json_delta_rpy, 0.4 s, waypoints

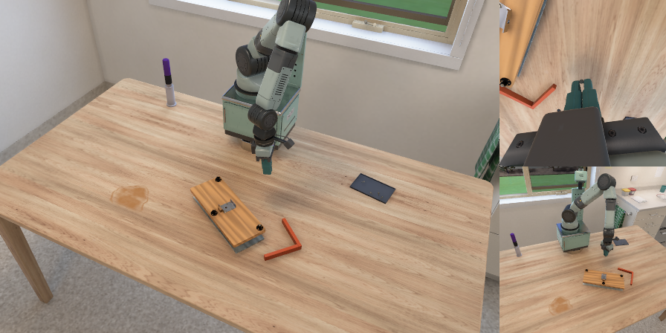R 314 174 146, -2 11 -99, -97 -24 -1, 6. Camera 1369 608 1160, -68 -32 -66, -44 90 1

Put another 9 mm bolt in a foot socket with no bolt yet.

{"arm": {"position": {"x": 32.3, "y": -113.7, "z": -15.7}, "rotation": {"roll": -18.1, "pitch": -4.7, "yaw": -19.5}, "grip": 0.04}}
